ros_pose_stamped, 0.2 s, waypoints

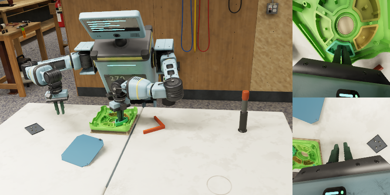R 442 -296 158, 0 1 -100, 25 -97 0, 16. L 335 5 56, 1 -6 -100, -75 67 -4, 5. Base. Camera 1745 423 868, -89 -16 -42, -15 99 -7
right_pose: {position: {x: 0.4418, y: -0.2964, z: 0.1575}, orientation: {x: -0.992, y: -0.125, z: -0.002, w: 0.003}}
right_gripper: {position: 0.0160}
left_pose: {position: {x: 0.3348, y: 0.0049, z: 0.0563}, orientation: {x: 0.408, y: -0.912, z: 0.027, w: 0.008}}
left_gripper: {position: 0.0054}
base: {forward: 0.0000, left: 0.0000, turn_left: 0.000}

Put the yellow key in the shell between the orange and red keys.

right_pose: {position: {x: 0.4419, y: -0.2968, z: 0.1573}, orientation: {x: -0.992, y: -0.125, z: -0.002, w: 0.003}}
left_pose: {position: {x: 0.3338, y: 0.0049, z: 0.0513}, orientation: {x: 0.408, y: -0.912, z: 0.027, w: 0.008}}
left_gripper: {position: 0.0001}
